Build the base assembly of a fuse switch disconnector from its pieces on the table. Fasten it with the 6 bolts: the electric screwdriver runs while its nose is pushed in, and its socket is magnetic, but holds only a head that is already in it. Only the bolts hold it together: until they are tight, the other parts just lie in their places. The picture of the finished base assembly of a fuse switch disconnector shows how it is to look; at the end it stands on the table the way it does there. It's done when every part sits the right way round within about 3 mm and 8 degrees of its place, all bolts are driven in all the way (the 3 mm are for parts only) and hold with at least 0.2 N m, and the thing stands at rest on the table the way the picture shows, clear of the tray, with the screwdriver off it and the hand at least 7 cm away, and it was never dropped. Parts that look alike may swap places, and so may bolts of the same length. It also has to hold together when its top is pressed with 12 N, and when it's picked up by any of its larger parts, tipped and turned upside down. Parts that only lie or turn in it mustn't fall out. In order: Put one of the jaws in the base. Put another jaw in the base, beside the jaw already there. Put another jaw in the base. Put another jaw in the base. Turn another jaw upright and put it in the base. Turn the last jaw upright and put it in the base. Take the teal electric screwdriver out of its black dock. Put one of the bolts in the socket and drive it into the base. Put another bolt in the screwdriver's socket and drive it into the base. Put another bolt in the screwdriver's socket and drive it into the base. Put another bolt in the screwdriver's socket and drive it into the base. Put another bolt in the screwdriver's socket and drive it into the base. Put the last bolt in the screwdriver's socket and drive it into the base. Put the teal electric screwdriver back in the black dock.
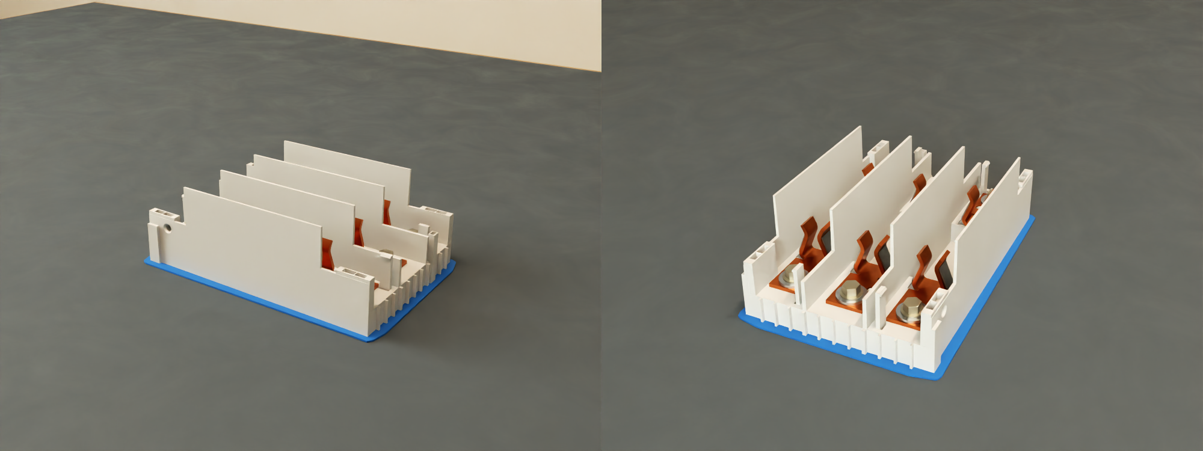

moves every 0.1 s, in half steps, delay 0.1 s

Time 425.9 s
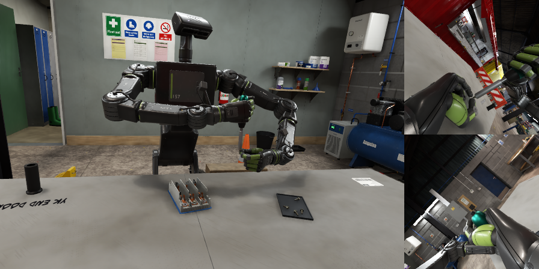C514 R544520471556491582581485443000t535564603i520538568m506537568r490532564l478531561e424529460 L536566457401492509509501600000t518464606i519442607m507457570r490460564l479461558e601534541

Lm499500504r500500502l500500502
Lt499504501i499496500m500500502
Lt499504500m500500502
Lt500503499
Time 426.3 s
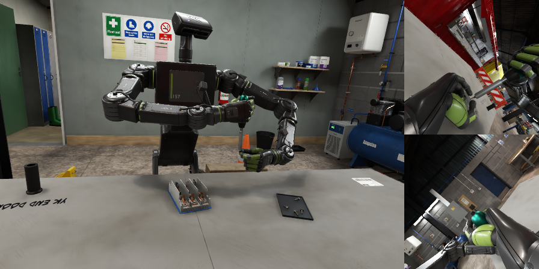C514 R544520471556491582581484443000t535564603i520538568m506537568r491532564l478531561e424530460 L536566457401492509509501600006t517468607i518438608m506457573r490460566l479461560e601534541

Ri501508487 Lm500500501
Rm500508487
L502498500
L510498501
L518498500
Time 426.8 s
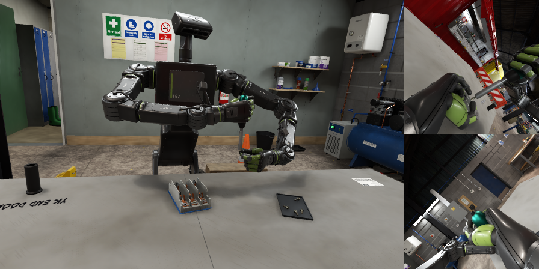C514 R544520471556491582581484443000t535564603i520538568m506537568r491532564l478531561e424530460 L537566457401492509509501600008t518469606i518437608m506457574r490460566l479461560e601534541

Rr499511489 L528498499
L540500498
L546500498
L538500497
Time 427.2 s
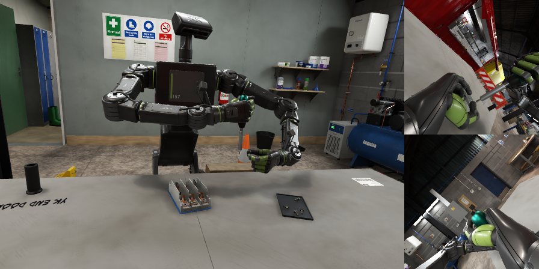C514 R544520471556491582581484443000t535564603i520538568m506537568r491532564l478531561e424530460 L544567457401492509509501600008t518469606i518437608m506457574r490460566l479461560e602534541

L524500498
L510500499
Rm499507486
hold
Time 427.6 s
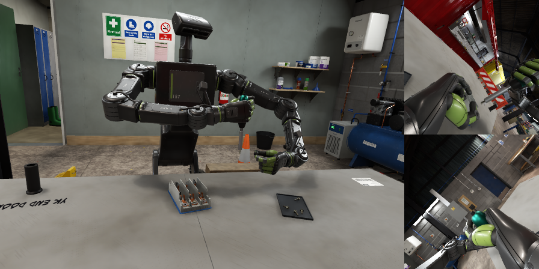C514 R544520471556491582581484443000t535564603i520538568m506537568r491532564l478531561e424530460 L550567456401492509509501600008t518469606i518437608m506457574r490460566l479461560e602533540

hold
hold
Rm500508487l500509487
hold
hold
hold
Rl500509488
hold
hold
Rm501508487
hold
hold
Ri500508487
hold
Rm500508487
Ri501508487
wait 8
Rl501509488
hold
hold
Ri502508487
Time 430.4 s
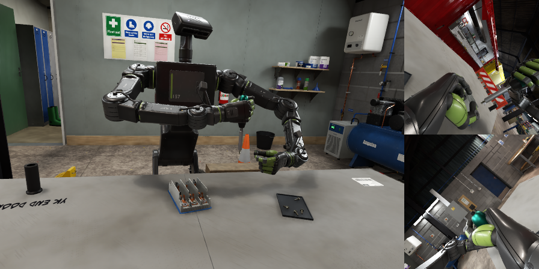C514 R544520471556491582581484443000t535564603i520538568m505537568r491532564l479531561e424530460 L549567456401492509509501600008t518469606i518437608m506457574r490460566l479461560e601534540

hold
hold
hold
Rl500509489
Ri501508487
hold
Rm499508488
hold
hold
hold
hold
Ri501508487m500508487l499509488
hold
hold
hold
hold
Rm501508487
hold
hold
Rl500509488
hold
hold
hold
hold
Rm500508487
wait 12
Rl501509488
Rl500509488
hold
Rm499508487l500509488
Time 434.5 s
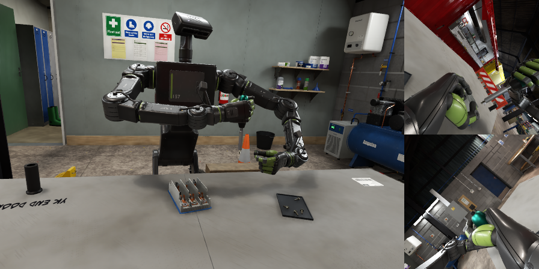C514 R544520471556491582581484443000t535564603i520538568m505537568r491532564l478531561e424530460 L549567456401492509509501600008t518469606i518437608m506457574r490460566l479461560e601534540

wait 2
Lt500499500i500501500
R490500499498500502500m500508487 L500498502502496496500t500498500i500502499l500500499
R483506492496500502500 L504502500509492493500t500495498i501505497m500500498r500500498l500500498
R469516483492500501500 L508506497515484489500t500499500i500501500m500500499r500500499l500500499
R454524476490500501500 L513510493524476484500m500500501r500500501l500500501
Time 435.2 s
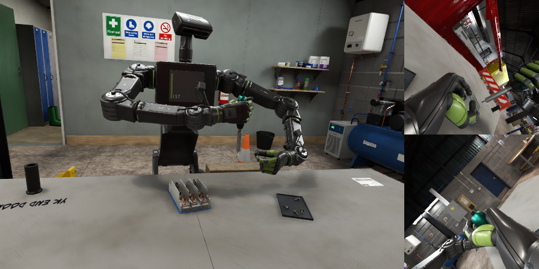C514 R542522470556492582581484443000t535564603i520538568m505537568r491532564l478531561e422529460 L550568455400495505505496600003t518466605i518440606m506457573r490460565l479461559e602532541

R441532466488500503500 L515512489532468479500
R435538462488500503500 L517514488534464475500r500500501
R435538462488500503500m501508487 L517516488534466475500
R439536464488500503500 L517514488534468477500
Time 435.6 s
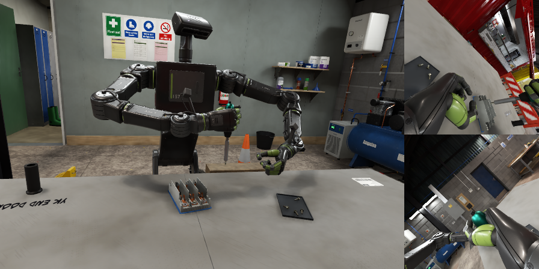C514 R530530462557500582581481444000t535564603i520538568m505537568r491532564l478531561e413529460 L554573452402512482479474594005t518468606i518438608m506457574r490460566l479461560e606525549

R445532467488500503500 L515512487532468479500e509446491
R454528474490498503500 L513510489526472482500
R462524478492498501500 L511508489524476484500
R468526481492500501500 L509508489526476482500
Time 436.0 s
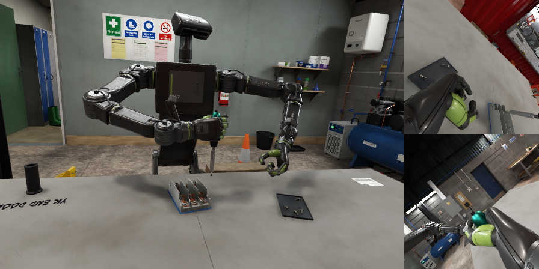C514 R518538455557507582581478446000t535564603i520538568m506537568r491532564l478531561e406529462 L559577448412533465453458578005t518468606i518438608m506457574r490460566l479461560e608511546

R471536483494500501500 L513510487530472479500
R477544486496500502500m500508487 L517514486534466475500e474418427
R487544493 L518514484537464473500
R494542499 L514516483539464473500
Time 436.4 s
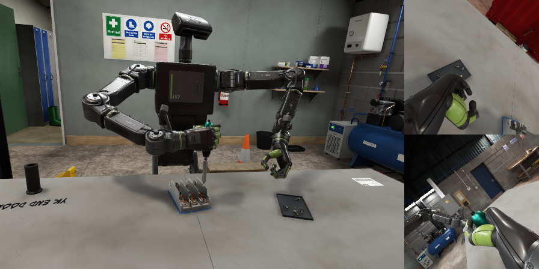C514 R514546451557510582581477446000t535564603i520538568m506537568r491532564l478531561e405532463 L563580445427553457432452556005t518468606i518438608m506457574r490460566l479461560e605498536

R498536502 L512516481539464473500e464476428
R498530500 L510518481538464475500e464498430
R498524498r498511490 L510518479538464475500e462512428
R500518498i500508487 L510518479539464473500e458528428
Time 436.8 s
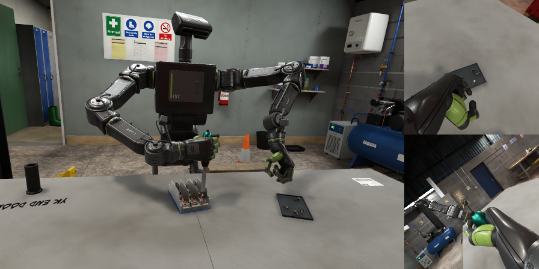C514 R514555451557510582581477446000t535564603i520538568m506537568r491532564l478531561e408536464 L568586441454579459411457516005t518468606i518438608m506457574r490460566l479461560e596492518

R500510498 L512518479539462473500e454540430
R498508500498500502500 L514520481538462475500e448554429
Ri501508487 L514516477538462475500e436554426
Rr499511489e502506500 L514520477538464475500
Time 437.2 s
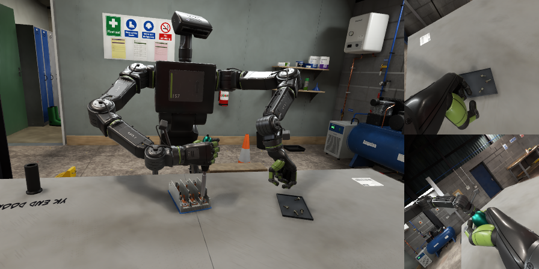C514 R514557450557510582581477446000t535564603i519538568m506537568r490532564l478531561e409537464 L573590437480595476405475479005t518468606i518438608m506457574r490460566l479461560e585502503

L514520479536466477500
L512518483530470479500
L509508487522478484500
R498496502498500500500 L507508493515486489500
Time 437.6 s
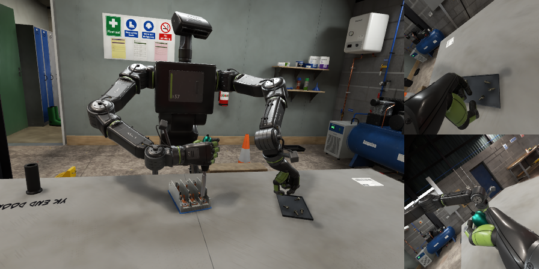C514 R514557450557510582581477447000t535564603i520538568m506537568r491532564l478531561e408538465 L575594434496600495410494457005t518468606i518438608m506457574r490460566l479461560e571510492

L506502499507492493500
R500498504m500508487
R500498504
L500498502
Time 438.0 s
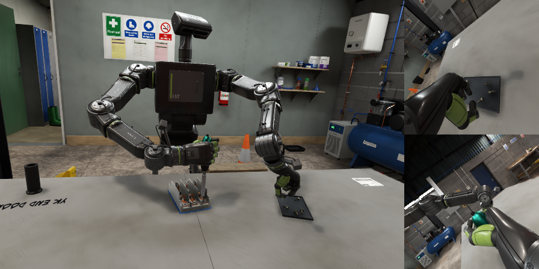C514 R514557451557510582581476447000t535564603i520538568m505537568r491532564l478531561e408538465 L577595433500600500412500452005t518468606i518438608m506457574r490460566l479461560e564514488

Ri502508487l499508488
hold
Rr499511489
hold
Rl500509488
Ri501508487
hold
hold
Rl500509488
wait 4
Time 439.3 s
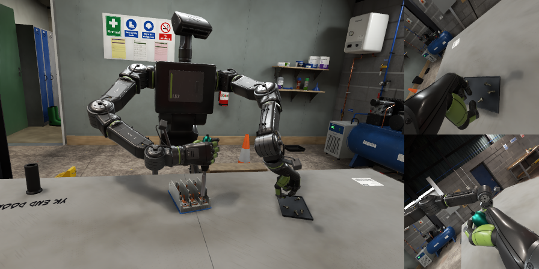C514 R514557450557510582581476447000t535564603i520538568m505537568r491532564l478531561e408538465 L577595433500600500412500453005t518468606i518438608m506457574r490460566l479461560e564514488

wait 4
R500498502
R504500500
R506502501500500500500
Rl501509488
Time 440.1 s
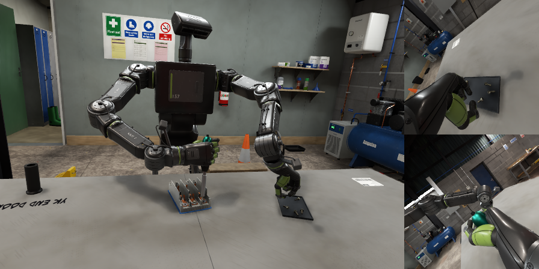C514 R514558450557510582581476446000t535564603i520538568m505537568r491532564l478531561e409538465 L577595433500600500412500453005t518468606i518438608m506457574r490460566l479461560e564514488

R500500502
hold
Rl500509488
hold
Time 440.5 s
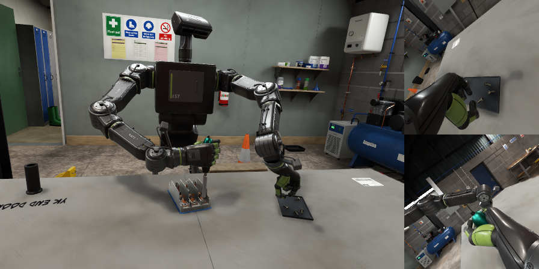C514 R515558450557510582581477446000t535564603i520538568m505537568r491532564l479531561e410539465 L577595433500600500412500453005t518468606i518438608m506457574r490460566l479461560e564514488

Rm500507486
hold
hold
R500498502i500508487
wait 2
Ri501508487
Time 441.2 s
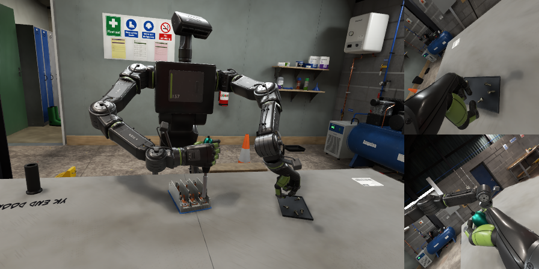C514 R515558450557510582581477446000t535564603i520538568m505537568r491532564l479531561e410539465 L577595433500600500412500453005t518468606i518438608m506457574r490460566l479461560e564514488

Rm500508487
R498498500
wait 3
R500498504l499509488
hold
R497500506
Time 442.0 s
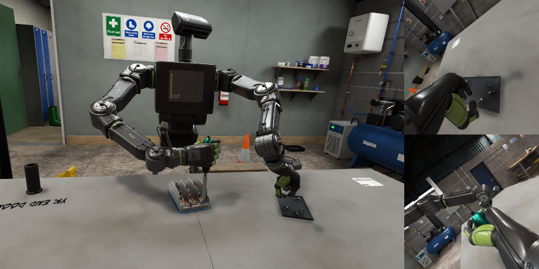C514 R515558450557510582581477446000t535564603i520538568m505537568r491532564l478531561e410539465 L577595433500600500412500453005t518468606i518438608m506457574r490460566l479461560e564514488

hold
R499498506
R499498506l500509488
R499498506i502508487
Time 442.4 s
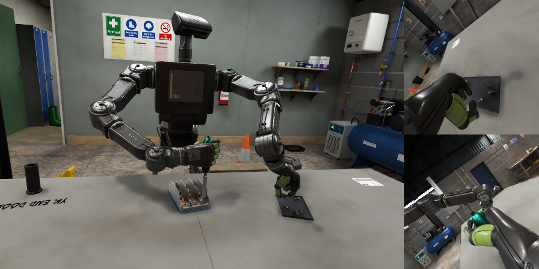C514 R515559451557511582581476447000t535564603i520538568m505537568r491532564l478531561e410539465 L577595433500600500412500453005t518468606i518438608m506457574r490460566l479461560e564514488

hold
R499498506r499511488
hold
R499496506i501508487
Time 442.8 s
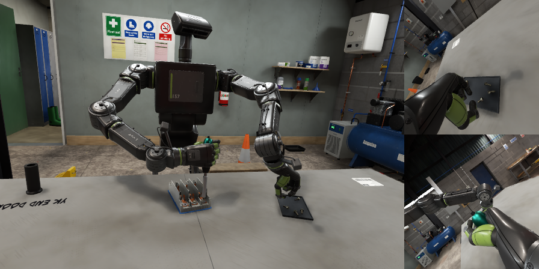C514 R515559451557510582581476447000t535564603i520538568m505537568r491532563l478531561e409539465 L577595433500600500412500453005t518468606i518438608m506457574r490460566l479461560e564514488

R499496508
R500494502504500500500m500508488
R499492492510500499500r499511489
R497488484514500497500
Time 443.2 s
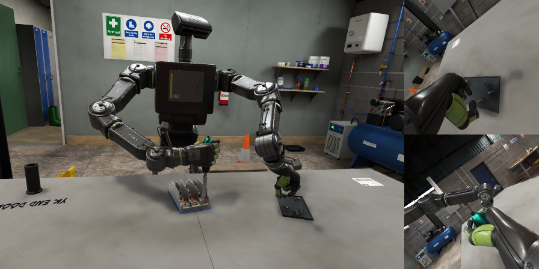C514 R515559451557509582581477446000t535564603i520538568m505537568r491532563l478531561e410539465 L577595433500600500412500453005t518468606i518438608m506457574r490460566l479461560e564514488

R496488480518500498500
R494488477518500498500
R496490478518500500500
R498490480516500499500
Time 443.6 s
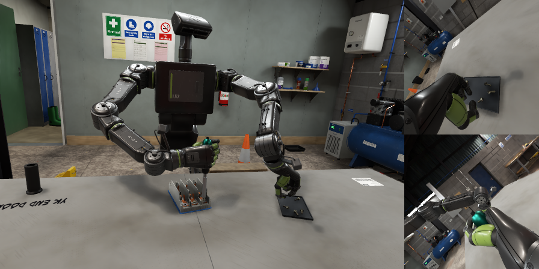C514 R514557447556500583581481445000t535564603i520538568m505537568r491532563l478531561e412540465 L577595433500600500412500453005t518468606i518438608m506457574r490460566l479461560e564514488

R497494486512500499500l501509488
R499496492
R498496498504500500500
Rr498511490
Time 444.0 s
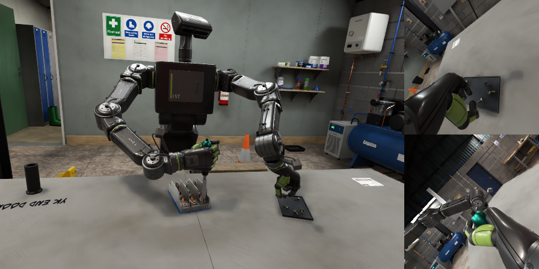C514 R514556443556492582581485443000t535564603i520538568m505537568r491532563l479531561e415540464 L577595433500600500412500453005t518468606i518438608m506457574r490460566l479461560e564514488

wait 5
Rl500509488
hold
hold
Rr499511489
hold
Rl500509489
hold
Ri500508487
hold
hold
Ri501508487
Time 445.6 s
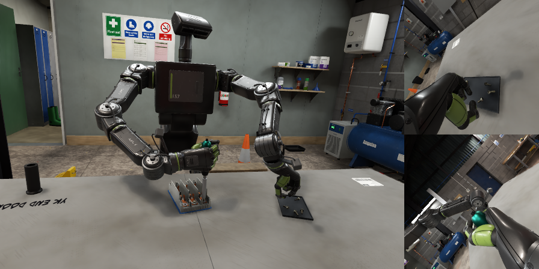C514 R514555442556491582581486443000t535564603i520538568m505537568r491532564l478531561e415540464 L577595433500600500412500453005t518468606i518438608m506457574r490460566l479461560e564514488

hold
R500504504
R500512502
R500518502
R500518502l499508488
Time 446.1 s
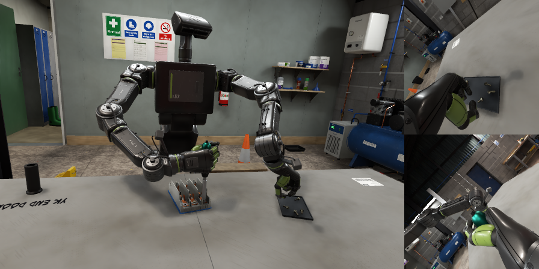C514 R514557442556491582581485443000t535564603i520538568m505537568r491532564l478531561e416541465 L577595433500600500412500453005t518468606i518438608m506457574r490460566l479461560e564514488

R498522502
hold
Ri501508487
hold
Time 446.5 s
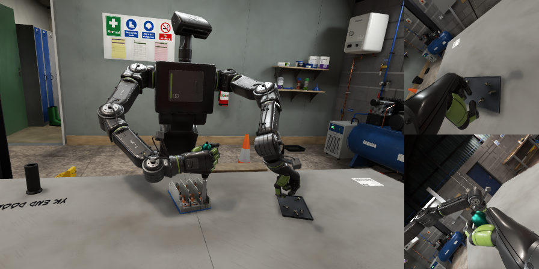C514 R514558443556493583581485444000t535564603i520538568m505537568r491532564l478531561e417541465 L577595433500600499412500453005t518468606i518438608m506457574r490460566l479461560e563514488

R498514500l500509488 L500498500
hold
R496512500
hold
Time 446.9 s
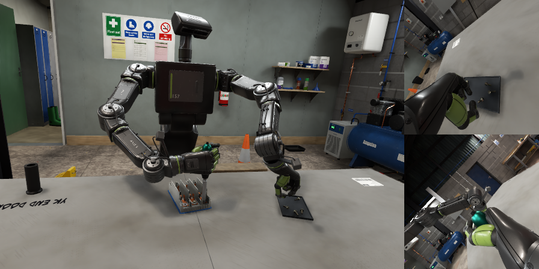C514 R514558442556493582581486443000t535564603i520538568m505537568r491532564l478531561e417541465 L577595433500600500412500453005t518468606i518438608m506457574r490460566l479461560e563515488

hold
R496512502
hold
hold
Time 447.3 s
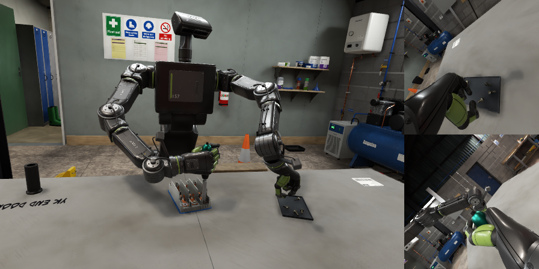C514 R514559442556493582581486443000t535564603i520538568m505537568r491532564l478531561e417541465 L577595433500600500412500453005t518468606i518438608m506457574r490460566l479461560e563514488

R496512502
hold
Rl500509488
R498512502m500508487
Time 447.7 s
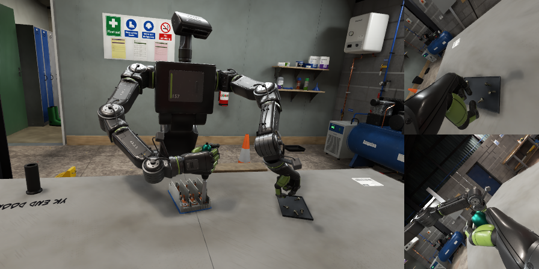C514 R514559442556492582581486443000t535564603i520538568m505537568r491532564l478531561e417541465 L577595433500600499412500453005t518468606i518438608m506457574r490460566l479461560e563514488

R498514500
hold
R496512502
hold
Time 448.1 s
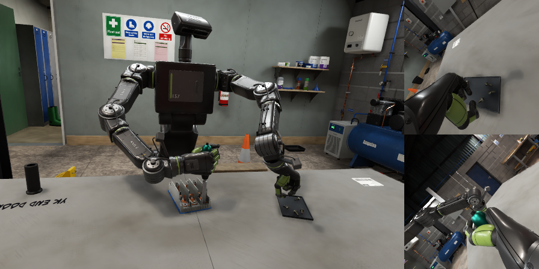C514 R514559442556493582581486443000t535564603i520538568m506537568r491532564l478531561e418541465 L577595433500600499412500453005t518468606i518438608m506457574r490460566l479461560e563514488

R496512502
hold
R496512502
hold
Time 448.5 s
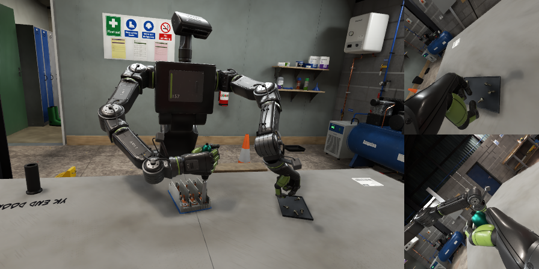C514 R514559442556492582581486444000t535564603i520538568m506537568r491532564l478531561e418542465 L577595433500600500412500453005t518468606i518438608m506457574r490460566l479461560e563514488

R498514502
Ri502508487
hold
hold
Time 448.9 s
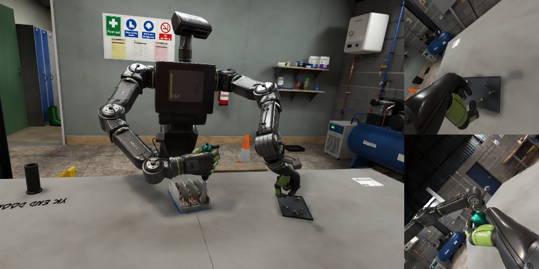C514 R514559442556493582581486443000t535564603i520538568m506537568r491532564l479531561e418542465 L577595433500600499412500453005t518468606i518438608m506457574r490460566l479461560e563514488

Ri501508487
hold
hold
hold
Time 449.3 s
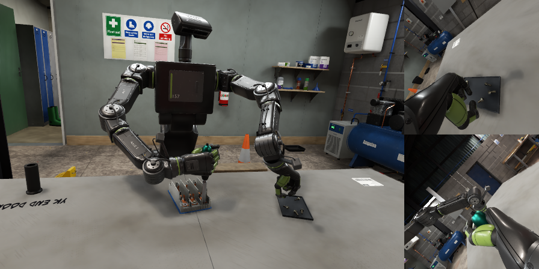C514 R514559442556493583581486444000t535564603i520538568m506537568r491532563l479531561e418542465 L577595433500600500412500453005t518468606i518438608m506457574r490460566l479461560e563514488

Re505530514
Rl500509489
Rr498511490
hold
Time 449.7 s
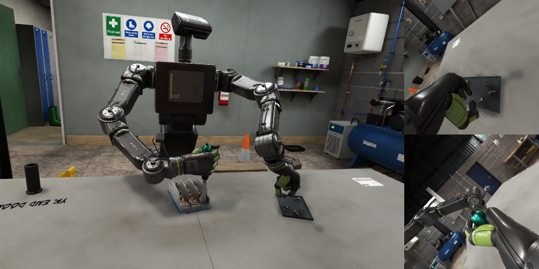C514 R514559442556493583581486444000t535564603i520538568m506537568r491532563l479531561e418544466 L577595433500600499412500453005t518468606i518438608m506457574r490460566l479461560e564515488

Ri500508487
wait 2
Rr499511490
R496510502
R496506502
R496500500
R496492500
R496486502
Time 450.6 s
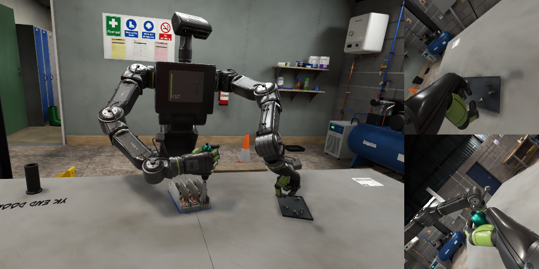C514 R514559442556492583581486444000t535564603i520538568m506537568r491532564l478531561e417544466 L577595433500600500412500453005t518468606i518438608m506457574r490460566l479461560e564515488

R496484502m500508488
R498480502
R500482504
R500490504i501508487
